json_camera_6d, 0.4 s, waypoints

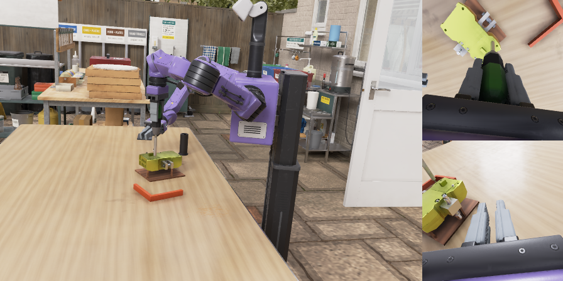R -297 -22 1767, -40 47 -78, -91 -16 37, 14. L -208 -88 1512, -7 97 25, -32 21 -92, 32. Base. Camera 1320, 7 -96 -25
{"right": {"position": [-0.297, -0.022, 1.767], "rotation": [-0.049, -0.865, -0.499, -0.914, -0.162, 0.373], "gripper": 0.014}, "left": {"position": [-0.208, -0.088, 1.512], "rotation": [0.944, 0.147, -0.296, -0.322, 0.213, -0.922], "gripper": 0.032}, "base": [0.000, 0.000, 0.000]}

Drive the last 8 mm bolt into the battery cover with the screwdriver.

{"right": {"position": [-0.297, -0.022, 1.767], "rotation": [-0.049, -0.866, -0.498, -0.913, -0.163, 0.373], "gripper": 0.014}, "left": {"position": [-0.208, -0.085, 1.513], "rotation": [0.944, 0.148, -0.296, -0.323, 0.213, -0.922], "gripper": 0.026}, "base": [0.000, 0.000, 0.000]}
